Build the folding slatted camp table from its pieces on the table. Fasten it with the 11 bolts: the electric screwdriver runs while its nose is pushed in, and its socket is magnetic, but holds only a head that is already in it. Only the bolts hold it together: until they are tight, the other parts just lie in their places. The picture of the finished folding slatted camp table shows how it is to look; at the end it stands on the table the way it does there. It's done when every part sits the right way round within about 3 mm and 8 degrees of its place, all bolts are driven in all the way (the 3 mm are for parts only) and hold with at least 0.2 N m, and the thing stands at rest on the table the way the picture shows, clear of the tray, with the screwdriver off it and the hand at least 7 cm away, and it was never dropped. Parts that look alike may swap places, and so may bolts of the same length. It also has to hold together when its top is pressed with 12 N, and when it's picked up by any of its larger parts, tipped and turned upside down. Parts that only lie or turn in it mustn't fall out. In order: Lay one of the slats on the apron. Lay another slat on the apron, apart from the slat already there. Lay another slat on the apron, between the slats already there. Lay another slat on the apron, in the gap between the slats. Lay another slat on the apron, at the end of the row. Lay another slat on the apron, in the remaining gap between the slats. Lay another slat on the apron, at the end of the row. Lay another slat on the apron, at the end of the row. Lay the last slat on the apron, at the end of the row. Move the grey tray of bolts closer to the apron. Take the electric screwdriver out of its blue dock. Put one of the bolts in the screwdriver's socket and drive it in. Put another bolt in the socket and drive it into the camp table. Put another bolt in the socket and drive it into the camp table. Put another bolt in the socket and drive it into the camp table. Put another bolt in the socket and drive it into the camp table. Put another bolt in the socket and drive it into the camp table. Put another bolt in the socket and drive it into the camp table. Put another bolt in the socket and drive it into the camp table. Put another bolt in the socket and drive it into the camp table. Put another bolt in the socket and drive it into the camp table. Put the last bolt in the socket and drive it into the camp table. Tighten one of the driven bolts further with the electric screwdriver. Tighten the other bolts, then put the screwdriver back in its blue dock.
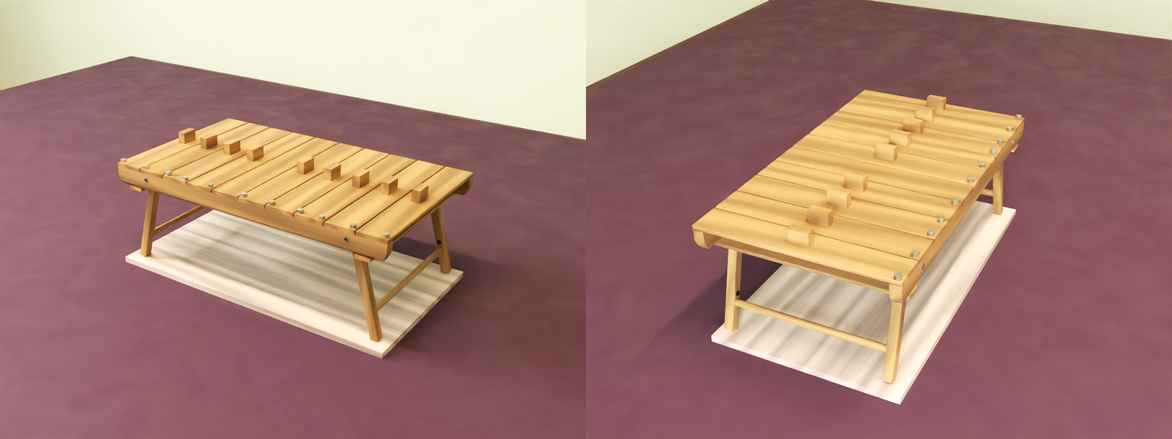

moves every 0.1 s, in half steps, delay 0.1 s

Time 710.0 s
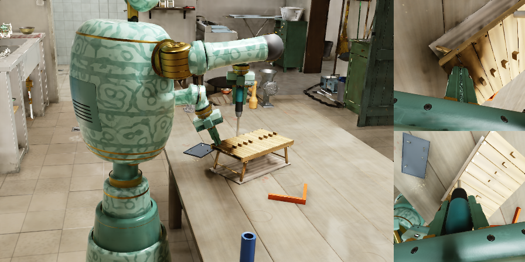C520 R549621677500600501600500496031e564552607 L528656650542591497590457496002e451622698

hold
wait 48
R500506500
R500502500
R499496499
R499490499
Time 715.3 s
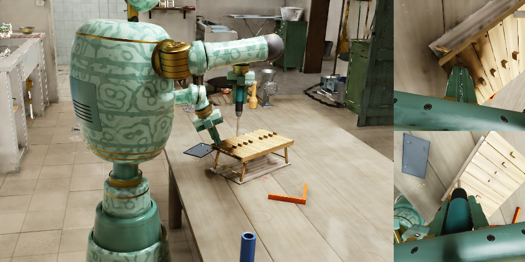C520 R549620677500600501600500496031e564552607 L528656650542591497590458496002e451622698

R500480500
R500470500
R500472500 L501502501
R501482499 L500498503
R501490499 L500492511497494500500
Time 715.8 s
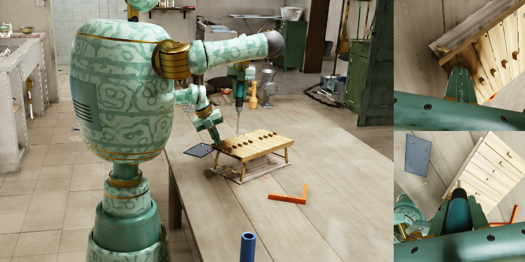C520 R549615677500600501600500496031e564549606 L528656650542591497591458496002e451622698

L498486524490488498500
L496486537476472498500
R499498501 L497488544462456497500
L500496544449444501500
L502500540440436504500
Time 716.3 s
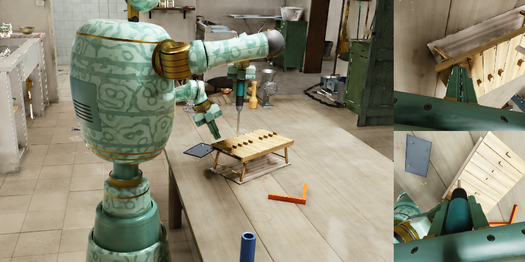C520 R549615677500600501600500496031e564549606 L528654660546588486585461536002e443625702

L500500535438432506500
L499500537435432509500
L500500535433434513500
L502500534433436516500
L502500531431438520500e468510481
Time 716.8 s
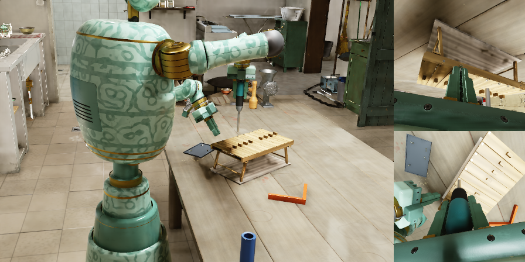C520 R549615677500600501600500496031e564549606 L528653669553577466545509589002e431632701

L500500530430442525500
L498500527430446527500
L496502528428446532500
L498502527429450536500
L499502525429454539500e497502494
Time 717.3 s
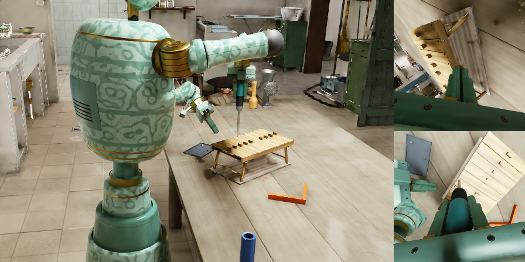C520 R549615677500600501600500496031e563548606 L528653676557564449493566575002e426633698

L498502524429458542500
L496502523429460544500
R497496500 L498502524428462549500
R491494505500504500500 L499502523429466550500
R477490516500514500500 L499504525429470553500e514492515
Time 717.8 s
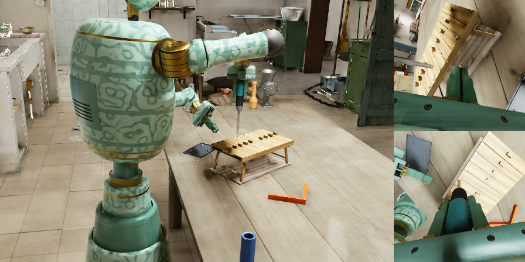C520 R548614677500600501600500495031e563548607 L527654683558544431439579500002e427632700

R461486526500526500500 L498506524429474556500
R441488539500540500500 L498506524429478559500
R428492549500550500500 L498510524432482559500
R423502553500552500500 L499514523439486555500
R430506549500546500500 L498518518449490545500
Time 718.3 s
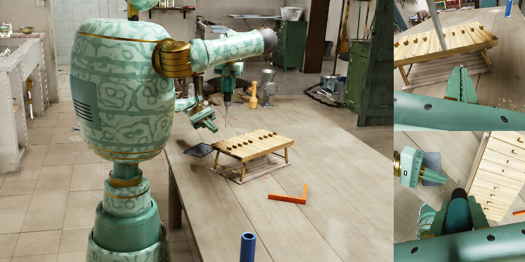C520 R533613688501600500591500458031e558549620 L527657690554524420416522450002e432628706

R449510531503532500500 L498518513468494530500
R468510516503520500500 L498514507481498518500
R486506505 L499506501493500507500
hold
L500500500
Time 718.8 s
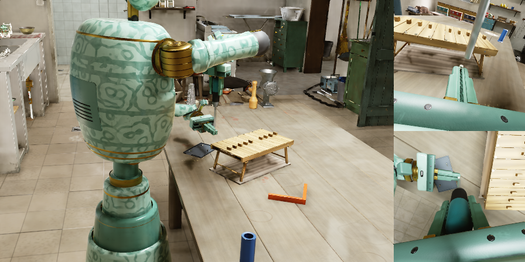C520 R525616692501600501583500444031e555552627 L527660692553518417416500446002e436626707

hold
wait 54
R500500500
R501502501
R503506503
R503510503
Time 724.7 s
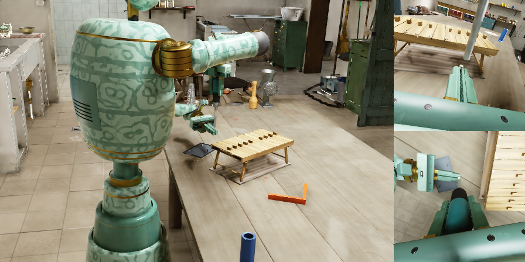C520 R526616693501600501583500444031e555552627 L527660692553518417416500446002e436626708

R503510500
R501510499
R499506499 L499498499
R499504499500498500500
R499502499500484500500
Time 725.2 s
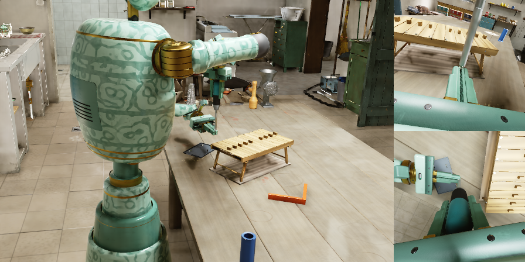C520 R526619693501600501583500444031e555554627 L527660692553518417416500446002e436626708

R500502500500464500500
R500502500500442500500
R497502500500426500500
R494502500500418500500
R494502497500416500500
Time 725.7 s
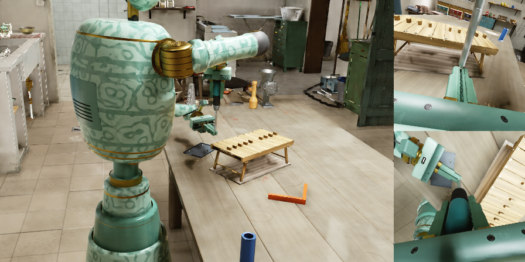C520 R526620693500600501600500497031e555551628 L527660692553519417416500446002e436626708

R497504494500416500500
R500504494501416501500
R503504497499416501500
R503504500499428501500
R499504501499472501500
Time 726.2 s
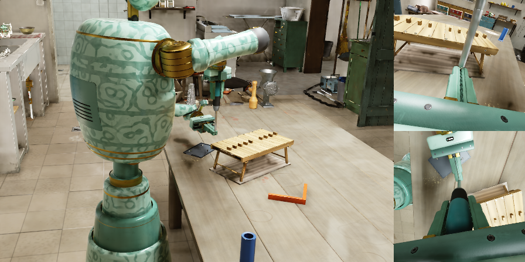C520 R526620693499600501579500562031e555549627 L527660692553519417416500446002e436626707

R497502503500520500500
R497502500500556500500
R496504498500576500500
R496504496500584500500
R499504496499588501500
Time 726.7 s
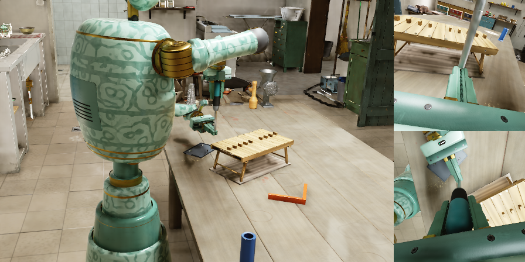C520 R525620693500600502595500532031e554550628 L527660692553519417416500446002e436626708

R502504496500586503500
R502504496499584501500e504524496
R500502497499570501500
R497502497499546501500
R497504497497504500500
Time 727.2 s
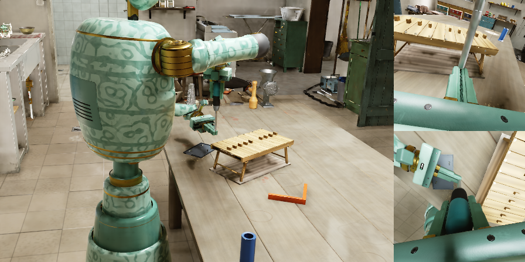C520 R526620693500600502593501465031e555554627 L527660692553519417416500446002e437625707

R500502497497472500500
R500502497499474501500
hold
hold
hold
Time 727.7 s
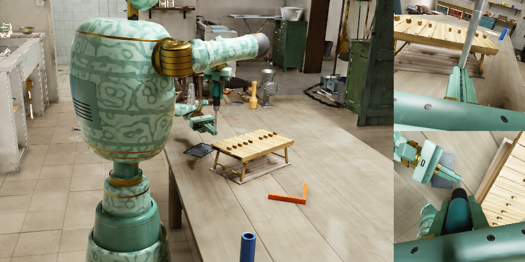C520 R526620693500600502597501476031e555553627 L527660692553519417416500446002e437625707

hold
hold
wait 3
R499502496499510499500
R499496496499530499500
R497494497497540500500
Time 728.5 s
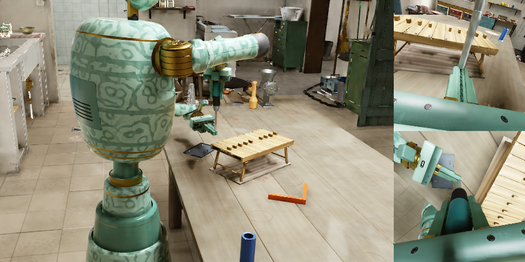C520 R526620693500600502596500471031e555553627 L527660692553519417416500446002e437625707

R496498498499528501500 L497498500499500501500
R496502498499496501500
R496502496499456501500
R499502493497428500500 L500498500
R503502494497418500500
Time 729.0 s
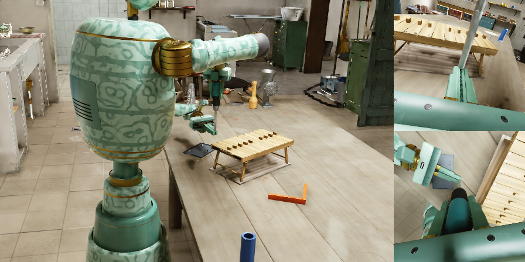C520 R526620693501600503597500477031e555553627 L527660692553518417416499446002e436625707

R504502496497418500500
R504502502497416500500
R500502503496416498500
R497502503499416499500
R494500500499436499500
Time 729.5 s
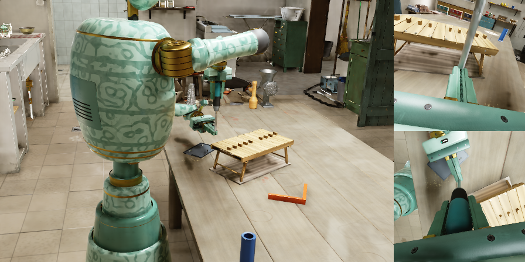C520 R526620693499600501585500552031e555550627 L527660692553519417416499446002e437625707

R494500497500482500500
R496502496500528500500
R499502496499560501500
R502502496499578501500
R502502496499584501500
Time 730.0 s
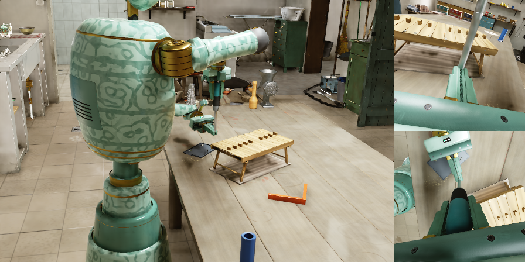C520 R525620693500600502590499544031e554550627 L527660692553519417416499446002e437625707

R500502497499588501500
R499502499499588501500
R499502499499580501500
R497502497499566501500
R497502497497538500500
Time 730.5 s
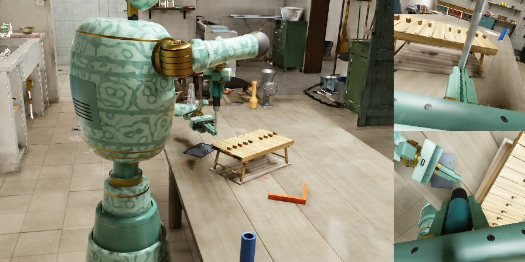C520 R526621693500600502594501466031e555553627 L527660692553519417416499446002e437625708

R497502497497494500500
R497502497497470500500
R499502496499476501500
hold
hold
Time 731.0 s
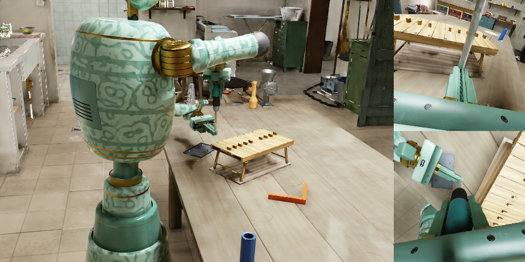C520 R526621693500600503597500476031e555553627 L527660692553519417416499446002e437625707

hold
hold
hold
R499500499
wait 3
R499500499
L500498500499500499513
hold
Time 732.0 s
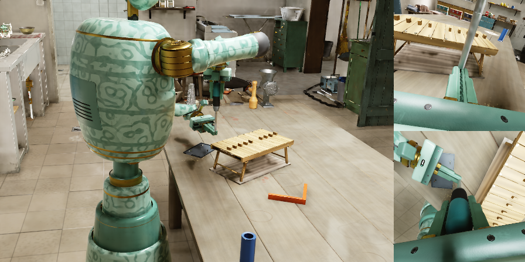C520 R526620693500600502597500476031e555553627 L527660692553519417416499446002e437625707

R500498500 L499498499500500500500
hold
R500492500
R500488500
R500482500
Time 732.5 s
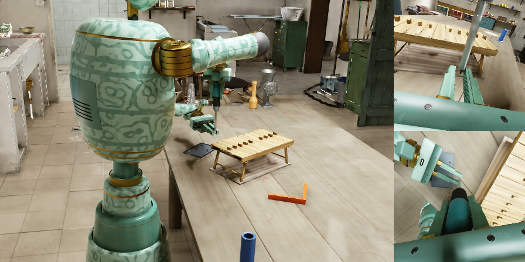C520 R526620693500600501597501476031e555553627 L527660692553518417416500446015e437625707

R497474500
R497476500
R499486501
hold
hold
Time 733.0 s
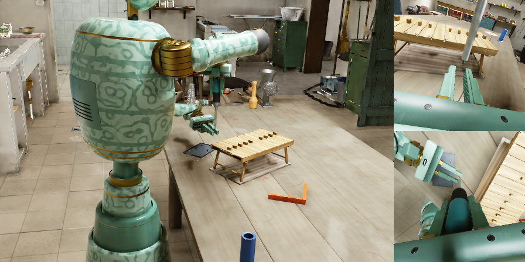C520 R526616693500600502597501475031e555550627 L527660692553518417416499446015e437625707

R499498499
hold
hold
hold
hold
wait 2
